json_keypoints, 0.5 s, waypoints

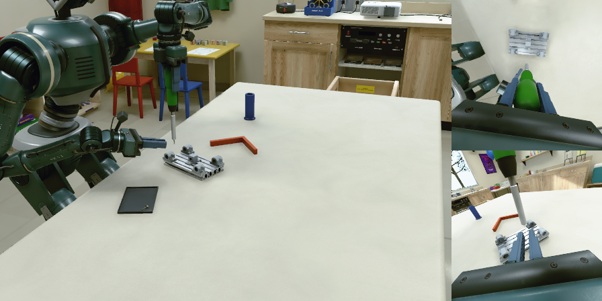R 359 -39 116, 73 65 -21, 67 -74 1, 10. L 388 -10 292, -1 0 -100, 87 -50 -1, 36. Base. Camera 1052 -1245 682, -34 85 -39, 93 37 -1
{"right": {"points": [271.6, -117.5, 141.9, 348.9, -28.1, 116.2, 368.8, -50.1, 116.5]}, "left": {"points": [389.5, -9.8, 412.3, 412.6, -24.2, 292.1, 363.9, 3.7, 292.5]}, "base": [0.0, 0.0, 0.000]}

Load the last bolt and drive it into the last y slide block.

{"right": {"points": [309.1, -176.0, 186.0, 358.3, -107.1, 99.6, 381.4, -125.6, 103.2]}, "left": {"points": [506.4, 61.1, 374.9, 525.1, 49.2, 254.7, 485.0, 72.2, 255.0]}}
